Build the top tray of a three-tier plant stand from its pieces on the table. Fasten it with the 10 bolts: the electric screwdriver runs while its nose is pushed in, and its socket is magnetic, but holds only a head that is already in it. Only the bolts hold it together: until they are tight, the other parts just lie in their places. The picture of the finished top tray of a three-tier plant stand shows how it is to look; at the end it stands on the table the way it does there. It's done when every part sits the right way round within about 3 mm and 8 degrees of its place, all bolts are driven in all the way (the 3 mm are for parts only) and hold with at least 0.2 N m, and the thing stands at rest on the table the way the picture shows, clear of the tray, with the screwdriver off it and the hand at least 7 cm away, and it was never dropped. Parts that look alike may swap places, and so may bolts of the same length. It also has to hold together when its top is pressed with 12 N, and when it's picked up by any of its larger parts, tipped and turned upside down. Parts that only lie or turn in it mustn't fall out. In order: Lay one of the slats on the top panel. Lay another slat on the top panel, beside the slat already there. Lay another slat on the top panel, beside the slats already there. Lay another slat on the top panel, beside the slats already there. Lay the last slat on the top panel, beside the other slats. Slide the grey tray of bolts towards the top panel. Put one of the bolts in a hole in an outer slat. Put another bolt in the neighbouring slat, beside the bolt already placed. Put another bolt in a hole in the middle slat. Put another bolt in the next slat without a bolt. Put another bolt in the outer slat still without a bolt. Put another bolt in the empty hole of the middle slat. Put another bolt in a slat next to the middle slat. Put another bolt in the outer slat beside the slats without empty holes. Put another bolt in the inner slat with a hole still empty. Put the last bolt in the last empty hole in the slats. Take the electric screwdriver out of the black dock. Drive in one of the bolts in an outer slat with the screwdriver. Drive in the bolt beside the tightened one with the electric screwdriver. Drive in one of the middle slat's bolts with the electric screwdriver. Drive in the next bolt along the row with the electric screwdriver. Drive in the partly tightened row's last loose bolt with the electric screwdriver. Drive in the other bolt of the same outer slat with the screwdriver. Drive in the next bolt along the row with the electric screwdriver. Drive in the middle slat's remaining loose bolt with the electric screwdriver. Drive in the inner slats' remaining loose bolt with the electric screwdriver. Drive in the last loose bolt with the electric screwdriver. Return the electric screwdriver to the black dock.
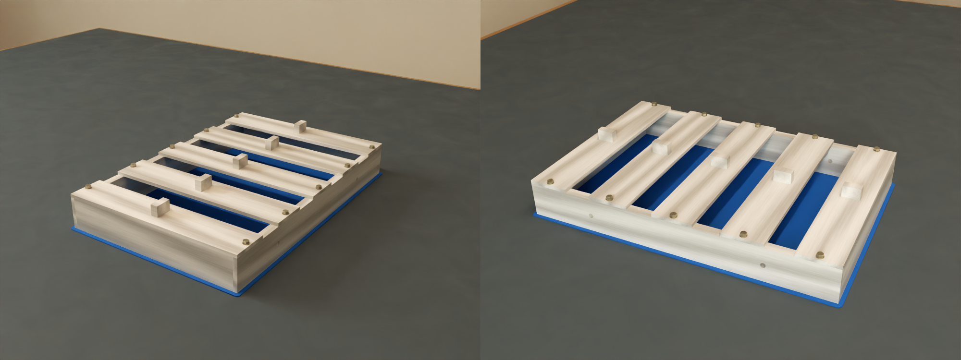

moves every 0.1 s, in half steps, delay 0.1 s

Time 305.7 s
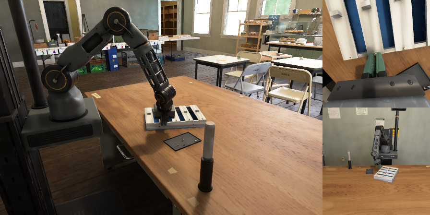C522 R501617481495590544600501508006e460499456

R502500501
hold
hold
hold
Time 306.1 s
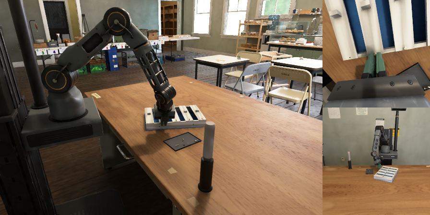C522 R501617481495590544600501508006e460499456

hold
hold
hold
hold
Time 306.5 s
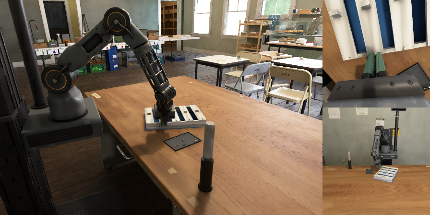C522 R501617481495590543600501508006e460499456

hold
hold
hold
hold
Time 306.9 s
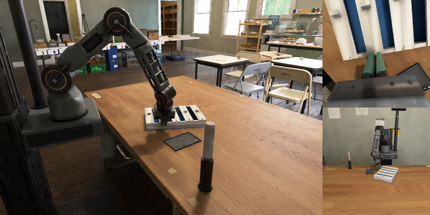C522 R501617481495590543600501508006e460499456

hold
hold
hold
hold
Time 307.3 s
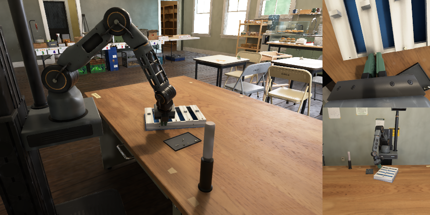C522 R501617481495590543600501508006e460499456

hold
hold
hold
hold
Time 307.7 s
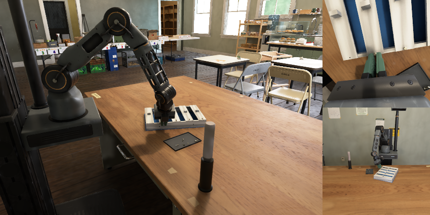C522 R501617481495590543600501508006e460499456

hold
hold
hold
hold
